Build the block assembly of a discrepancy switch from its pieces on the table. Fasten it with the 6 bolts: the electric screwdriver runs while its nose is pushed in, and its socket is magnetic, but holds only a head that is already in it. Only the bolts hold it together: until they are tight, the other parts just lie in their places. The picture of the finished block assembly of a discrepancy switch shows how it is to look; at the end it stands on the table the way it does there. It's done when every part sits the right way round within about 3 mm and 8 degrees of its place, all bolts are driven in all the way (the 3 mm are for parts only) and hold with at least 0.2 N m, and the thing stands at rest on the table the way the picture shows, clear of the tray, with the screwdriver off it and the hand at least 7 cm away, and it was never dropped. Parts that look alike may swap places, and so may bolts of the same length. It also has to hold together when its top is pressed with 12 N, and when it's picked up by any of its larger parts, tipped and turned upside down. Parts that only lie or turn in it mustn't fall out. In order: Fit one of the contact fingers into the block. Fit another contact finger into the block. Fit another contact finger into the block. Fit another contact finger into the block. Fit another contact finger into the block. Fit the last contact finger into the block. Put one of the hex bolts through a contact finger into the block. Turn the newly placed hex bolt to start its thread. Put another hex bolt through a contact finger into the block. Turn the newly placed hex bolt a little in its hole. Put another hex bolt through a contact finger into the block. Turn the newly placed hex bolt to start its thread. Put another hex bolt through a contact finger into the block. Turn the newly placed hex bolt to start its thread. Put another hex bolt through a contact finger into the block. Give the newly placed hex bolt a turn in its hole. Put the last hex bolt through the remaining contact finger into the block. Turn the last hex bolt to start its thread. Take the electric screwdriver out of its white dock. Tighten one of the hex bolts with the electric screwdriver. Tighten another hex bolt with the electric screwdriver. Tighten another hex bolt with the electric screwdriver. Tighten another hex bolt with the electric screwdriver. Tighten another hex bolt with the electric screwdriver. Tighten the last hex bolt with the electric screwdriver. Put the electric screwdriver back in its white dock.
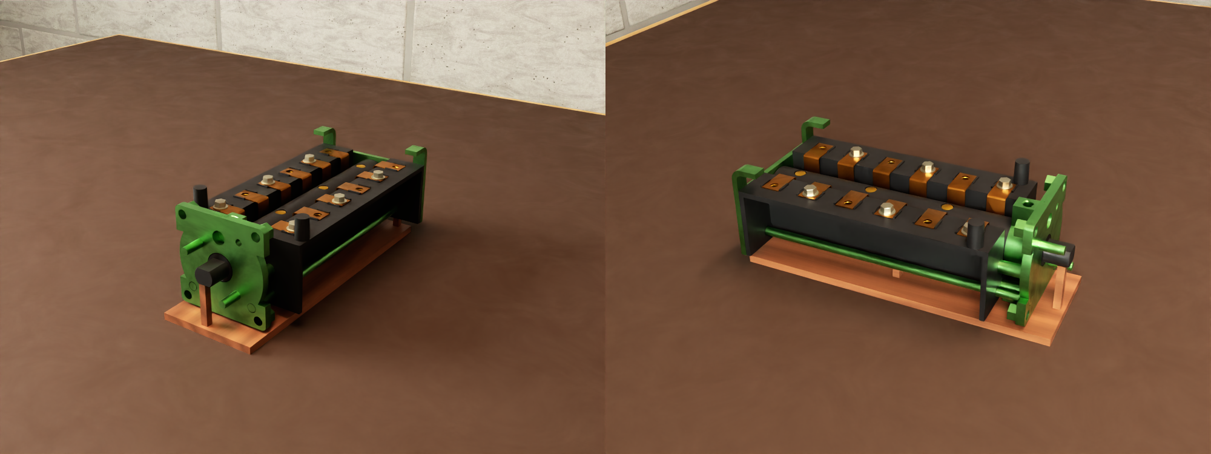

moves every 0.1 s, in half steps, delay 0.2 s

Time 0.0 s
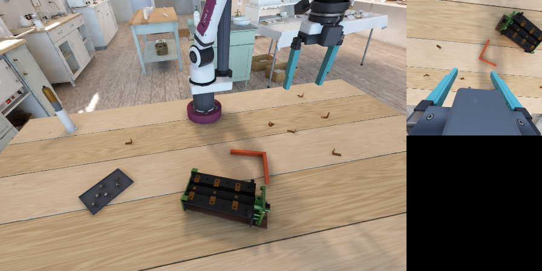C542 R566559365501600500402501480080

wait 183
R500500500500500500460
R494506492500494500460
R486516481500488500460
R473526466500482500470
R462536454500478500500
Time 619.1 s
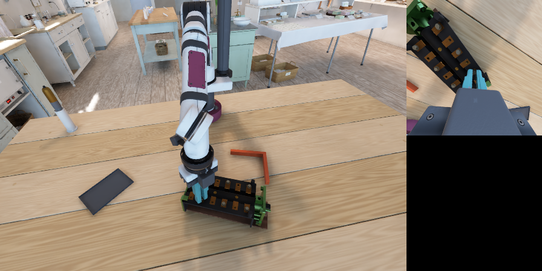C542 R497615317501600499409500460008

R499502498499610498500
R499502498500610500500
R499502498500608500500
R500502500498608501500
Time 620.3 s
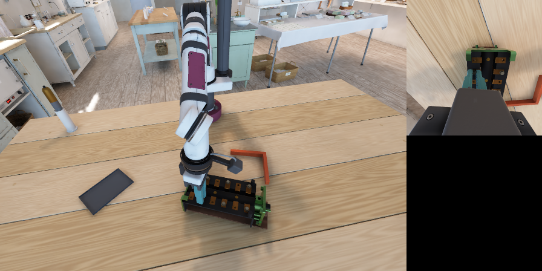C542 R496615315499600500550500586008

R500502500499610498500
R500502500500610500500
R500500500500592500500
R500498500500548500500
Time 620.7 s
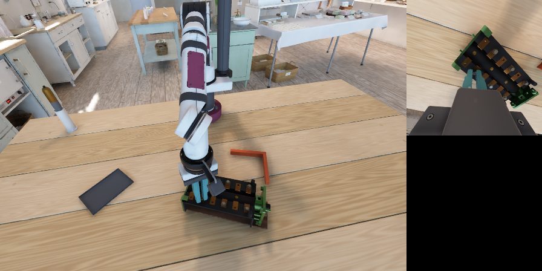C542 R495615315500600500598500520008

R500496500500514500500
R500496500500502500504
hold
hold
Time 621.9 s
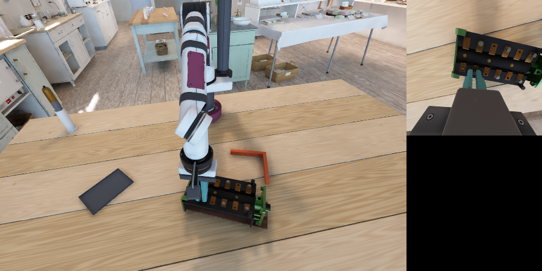C542 R495615316500600501599500487007

hold
hold
R500498500
R500500500500500500514
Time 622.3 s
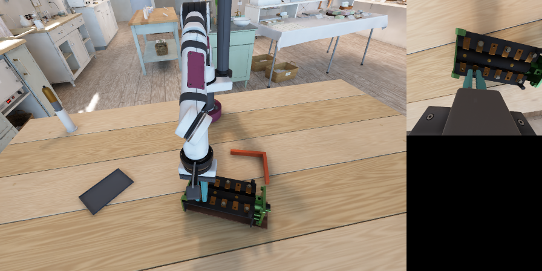C542 R495615316500600501599500487007

R500500500500500500508
hold
hold
hold
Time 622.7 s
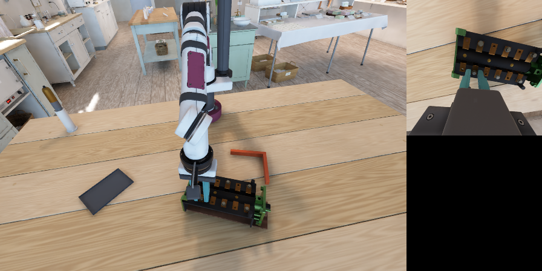C542 R495615316500600501599500487018

hold
hold
hold
hold
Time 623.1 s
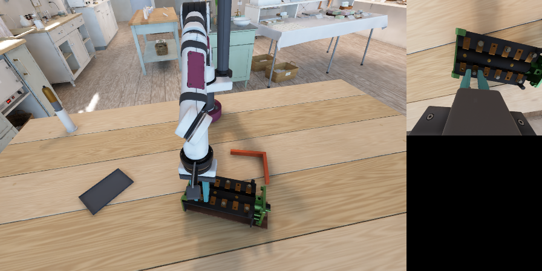C542 R495615316500600501599500487015

hold
hold
hold
hold
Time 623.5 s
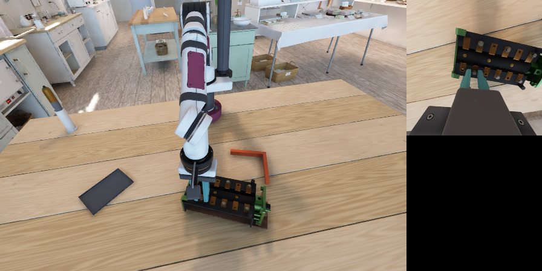C542 R495615316500600501599500487015

hold
hold
hold
hold
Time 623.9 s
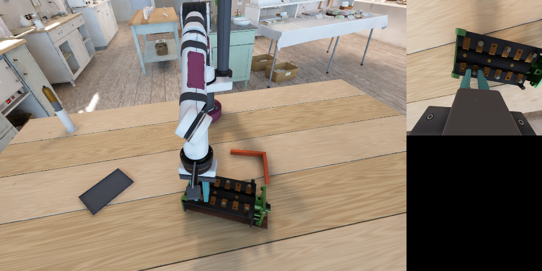C542 R495615316500600501599500487015

hold
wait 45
R500500500500500500540
R496486501498496501500
R491466501497490502500
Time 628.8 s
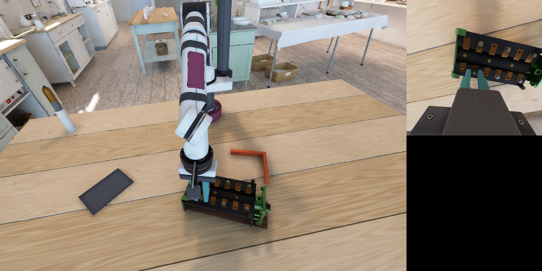C542 R495615316500600501599500488020

R468460511496478501500
R440464519494466502500
R417470525492462503500
R406476531494464505500
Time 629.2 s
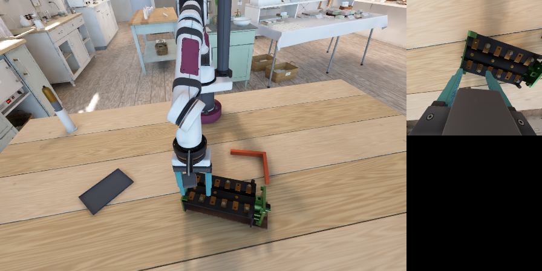C542 R488608318499600496600501504055

R403482536495468506500
R404486538496470508500
R406488541496470508500
R408490544497472510500
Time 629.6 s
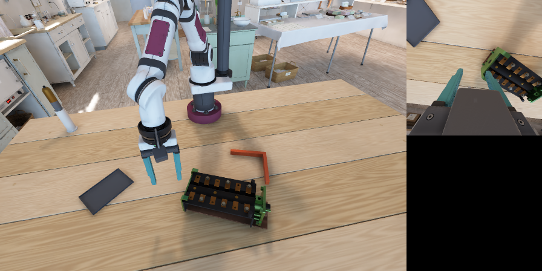C542 R467603325497599490596506529055

R408492547498472511500
R408492547498472511500
R409492551498474511500
R409494556499474513500
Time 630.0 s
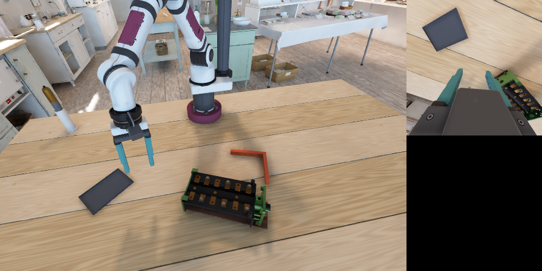C542 R448601335493599486586513549055

R412496556501476514500
R415498557502476513500
R415496559502476513500
R414496562503476515500
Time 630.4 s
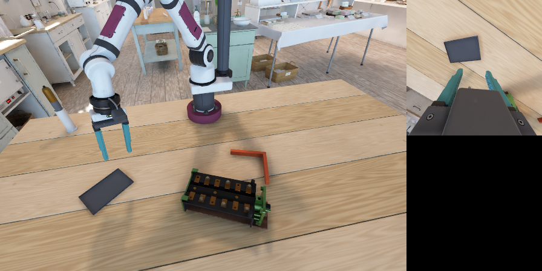C542 R429600347488598483574521564055

R415498564503476515500
R418498564505478514500
R420498567506478515500
R422498569507478517500
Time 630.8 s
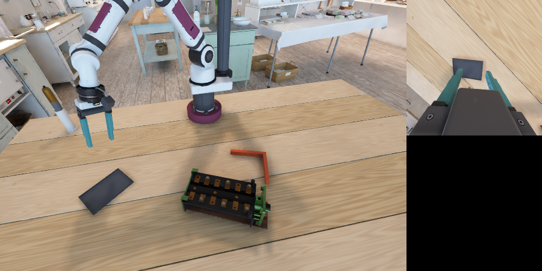C542 R411599360482596481559526577055

R424498572509478516500
R425498574511478515500
R428500574511476515500
R430500578511478515500
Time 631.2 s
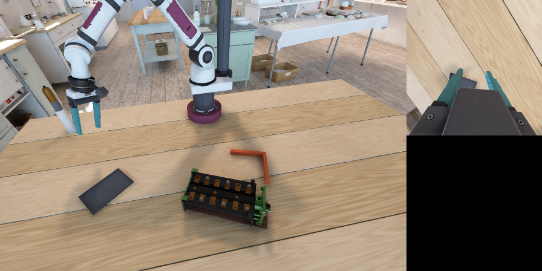C542 R394599376474595482541527587055

R431498579513478515500
R433498578513478515500
R433498578513478515500
R433498578516476515500
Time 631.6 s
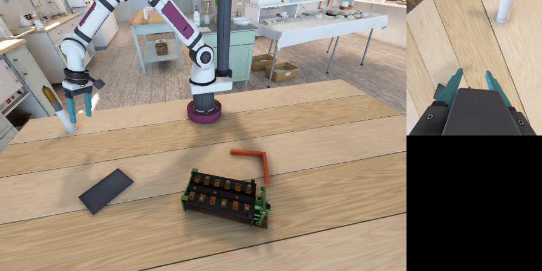C542 R380598393468593484522523595055

R433500581519476516500
R433500581521476515500
R433500575521474515500
R433500568521474515500
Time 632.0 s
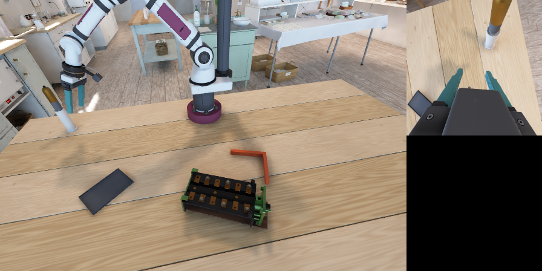C542 R364598412460591490499511599055

R441500548515478511500
R452500520510486507500
R469502505506494505500
hold
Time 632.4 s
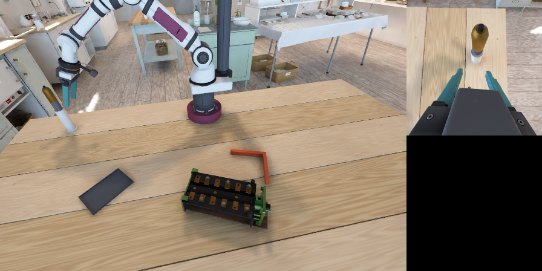C542 R353598421456589492485501599055

hold
hold
hold
hold
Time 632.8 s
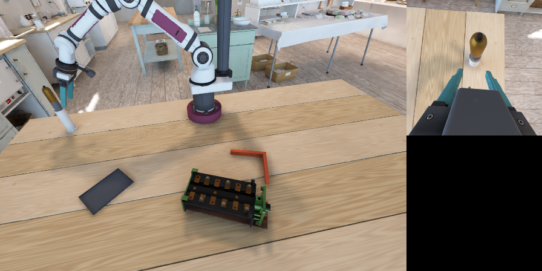C542 R352599421454589493484500599055

hold
R490502500
R473508497
R459514495500498500500
R450514492
R450510492
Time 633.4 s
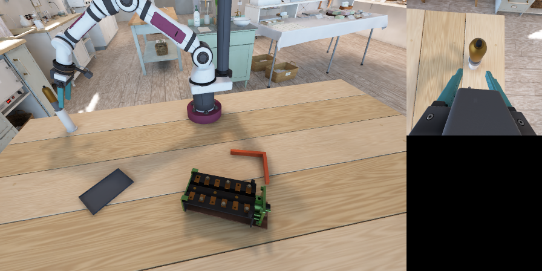C542 R346600420455589492484500599055

R461508494
R470506497
R479504498
R489502498
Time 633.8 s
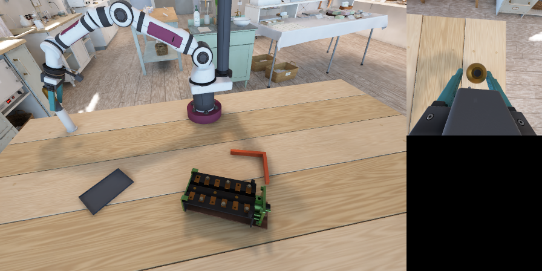C542 R338602419455589492483500599055

R494500499
hold
hold
R500500500500502500460
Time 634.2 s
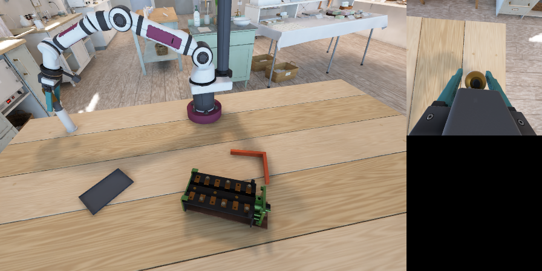C542 R336602419455589492483500599055

R500500500500502500460
R499500498500500500460
R499500498500500500460
R500500500500500500464
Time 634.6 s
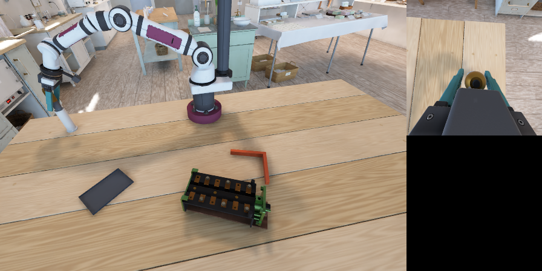C542 R336602419455589493484500599036

hold
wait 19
R500492500
R500482500
R500466500
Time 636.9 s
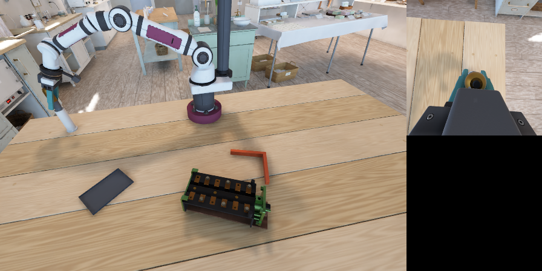C542 R336602419455589493484500599030

R500450500
R500428500
R500410500
R499400498500498500500
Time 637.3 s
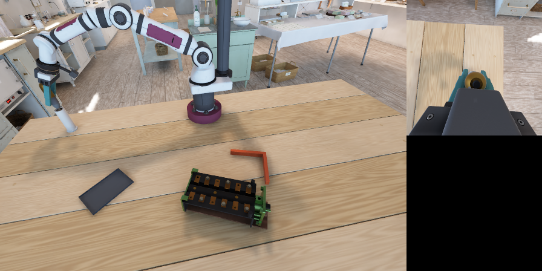C542 R336594419455589493484500599030

R500400497503496500500
R517420473503488500500
R539450442504476502500
R554472424504472502500
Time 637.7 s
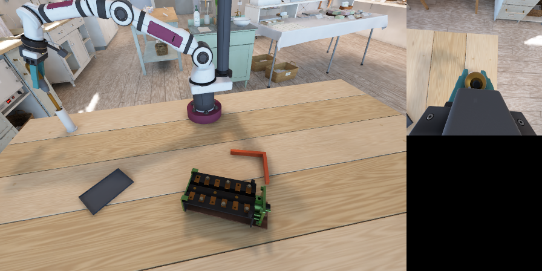C542 R337573418455589492481499598030

R562486418502474499500
R567494419500476497500
R570496420499476498500
R573498423499478498500
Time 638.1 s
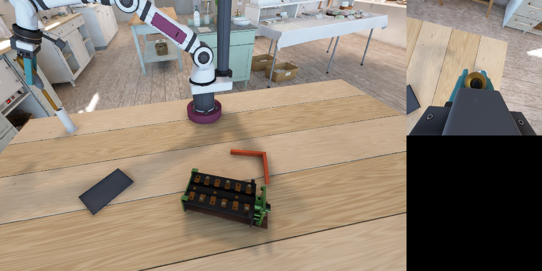C542 R349568401456589486463496593030

R577498425499478498500
R578498427499478498500
R579500428498478497500
R580502430499478496500
